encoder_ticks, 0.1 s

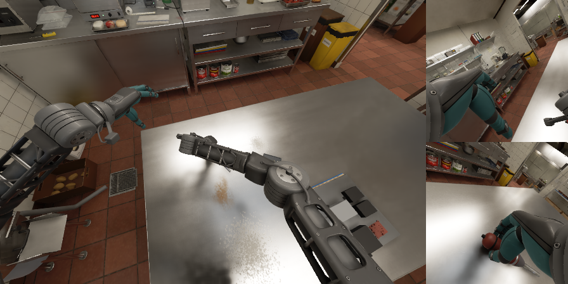R joints 69 -5 -95 58 39 -91 114, 590 46 791, 1 0 -100, 71 -70 1, 30, tips 15 23 124, 24 68 125, 7 69 126, -10 43 56. L joints 40 67 -29 124 53 -53 32, 567 243 1104, 43 -17 -88, -83 30 -47, 96, tips 15 12 123, 21 -106 124, 4 -106 125, -13 -107 122. Torso joints 323. Base. Head 3 59. Camera 228 3 1471, 51 2 -86, 4 -100 0
2829,1991,969,2705,2487,1014,3347,30,15,23,124,24,68,125,7,69,126,-10,43,56,2503,2805,1723,3464,2647,1448,2408,96,15,12,123,21,-106,124,4,-106,125,-13,-107,122,323,0,0,2048,2077,2720

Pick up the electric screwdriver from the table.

2852,2036,971,2820,2490,996,3320,16,17,35,122,23,63,124,6,61,123,-10,43,55,2504,2804,1722,3464,2647,1447,2408,96,15,12,123,21,-106,124,4,-106,125,-13,-107,121,323,0,0,2048,2077,2720
